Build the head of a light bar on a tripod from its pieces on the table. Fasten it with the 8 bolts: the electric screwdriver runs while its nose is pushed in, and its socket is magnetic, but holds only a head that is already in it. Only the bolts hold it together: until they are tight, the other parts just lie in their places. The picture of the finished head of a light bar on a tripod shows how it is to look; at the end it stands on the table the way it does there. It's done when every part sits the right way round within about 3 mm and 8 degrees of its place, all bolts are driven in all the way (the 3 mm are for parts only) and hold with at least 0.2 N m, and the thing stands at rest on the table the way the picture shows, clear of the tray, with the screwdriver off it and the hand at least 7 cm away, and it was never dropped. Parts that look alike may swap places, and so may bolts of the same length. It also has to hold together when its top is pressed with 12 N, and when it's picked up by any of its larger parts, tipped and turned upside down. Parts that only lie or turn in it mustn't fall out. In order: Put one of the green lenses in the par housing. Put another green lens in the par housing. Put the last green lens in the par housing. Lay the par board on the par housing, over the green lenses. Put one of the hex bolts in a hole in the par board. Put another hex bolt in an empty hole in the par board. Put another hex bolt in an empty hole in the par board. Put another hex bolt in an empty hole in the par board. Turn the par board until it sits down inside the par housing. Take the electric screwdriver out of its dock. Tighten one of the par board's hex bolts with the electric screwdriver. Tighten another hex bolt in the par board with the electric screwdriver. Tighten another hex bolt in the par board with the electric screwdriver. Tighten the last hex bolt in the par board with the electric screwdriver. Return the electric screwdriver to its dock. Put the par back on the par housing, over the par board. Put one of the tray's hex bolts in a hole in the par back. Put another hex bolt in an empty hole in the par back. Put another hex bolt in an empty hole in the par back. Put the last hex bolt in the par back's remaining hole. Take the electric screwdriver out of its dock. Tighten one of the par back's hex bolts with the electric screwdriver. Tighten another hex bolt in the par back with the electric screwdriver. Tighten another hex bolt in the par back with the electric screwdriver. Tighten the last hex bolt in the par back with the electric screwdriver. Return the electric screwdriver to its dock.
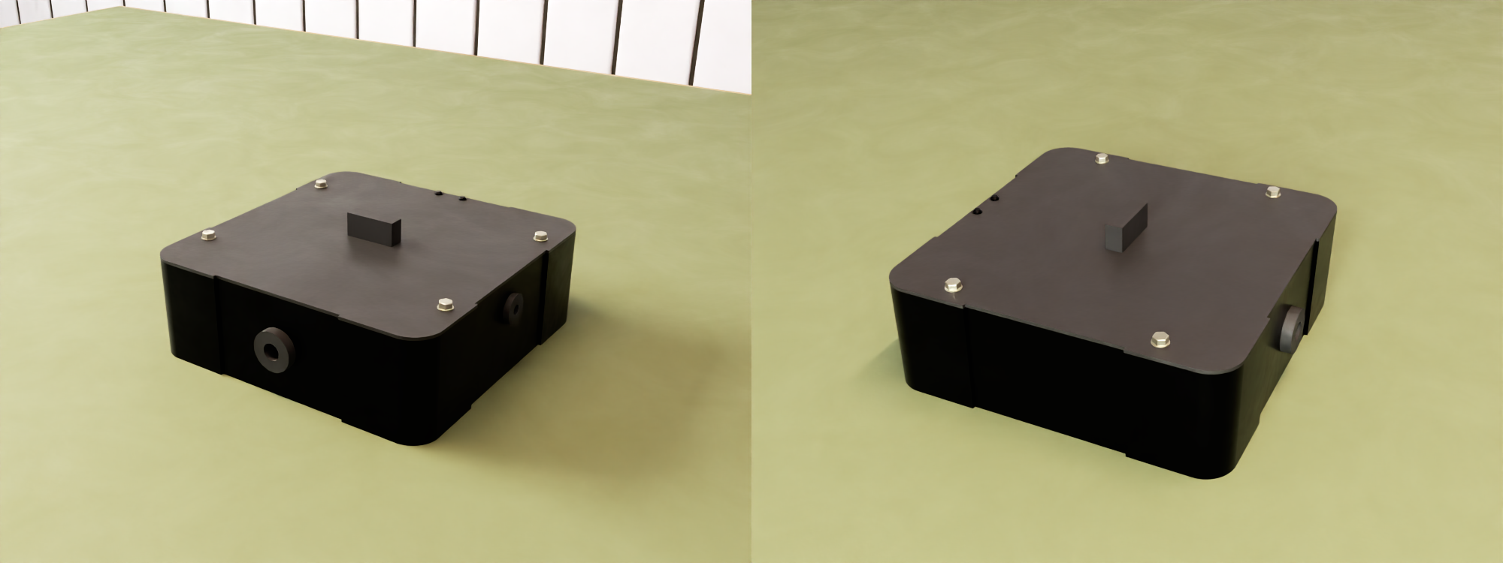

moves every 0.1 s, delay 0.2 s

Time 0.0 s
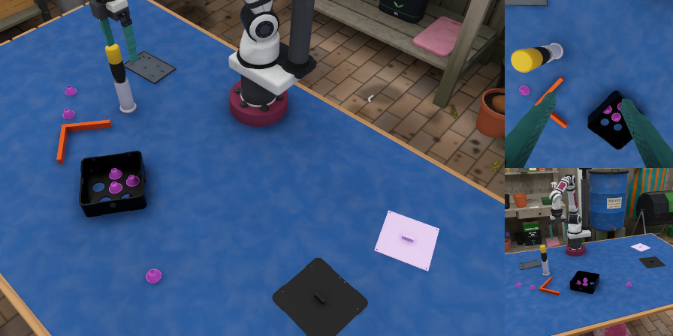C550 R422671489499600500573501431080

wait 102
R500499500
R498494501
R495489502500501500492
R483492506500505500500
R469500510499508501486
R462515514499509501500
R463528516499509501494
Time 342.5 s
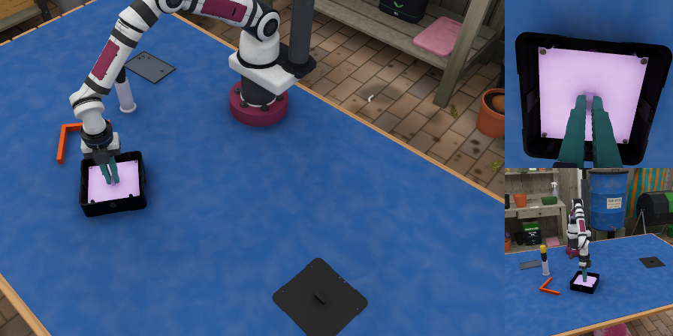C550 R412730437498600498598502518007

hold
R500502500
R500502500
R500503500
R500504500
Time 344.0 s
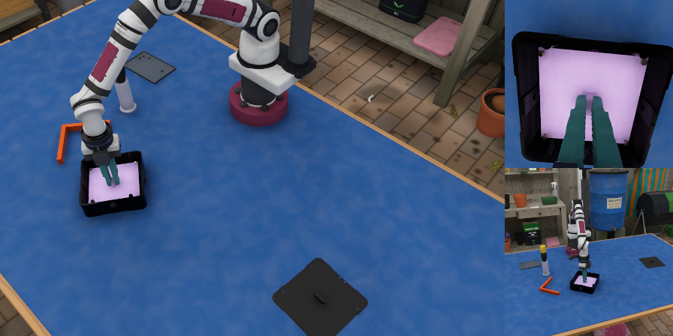C550 R412732437499600497598502518007

hold
hold
hold
hold
hold
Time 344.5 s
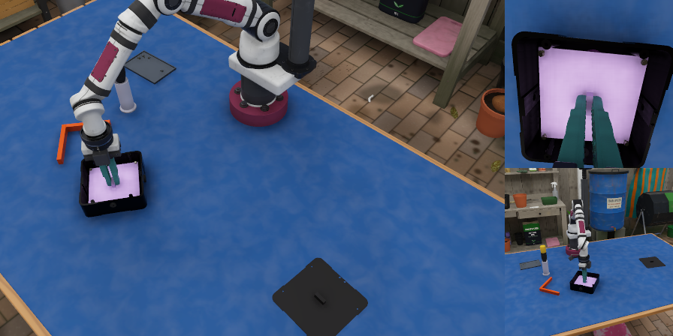C550 R412732437499600497598502518007

hold
R500500500500500500515
R500500500500500500509
hold
hold
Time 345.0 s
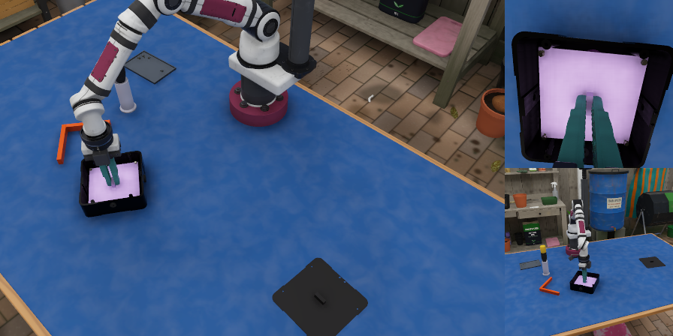C550 R412732437499600497598502518008

hold
hold
hold
hold
hold
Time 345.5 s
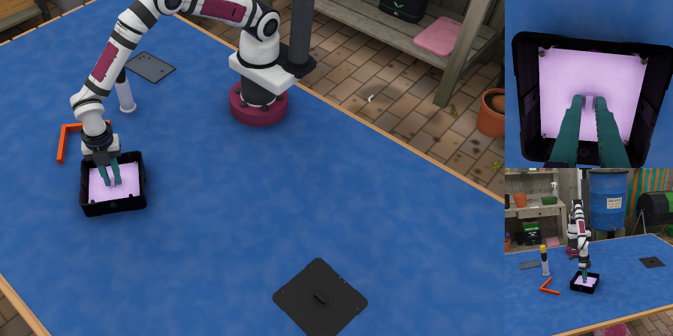C550 R412732437499600497598502518016

hold
hold
hold
hold
hold
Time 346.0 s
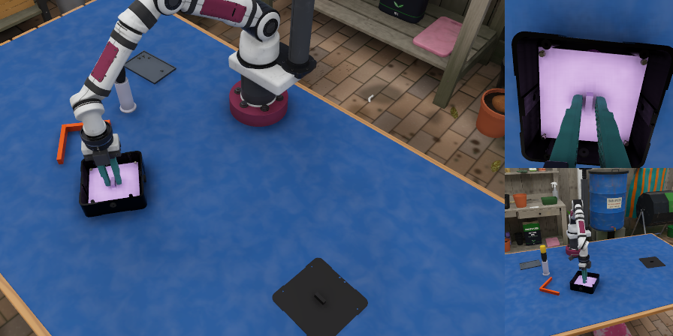C550 R412732437499600497598502518016

hold
hold
hold
hold
hold
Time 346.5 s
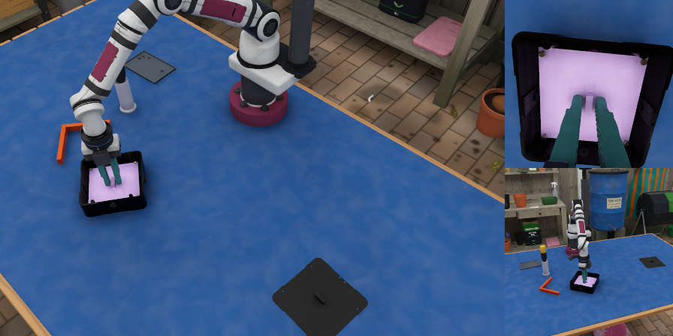C550 R412732437499600497598502518016

hold
hold
hold
hold
hold
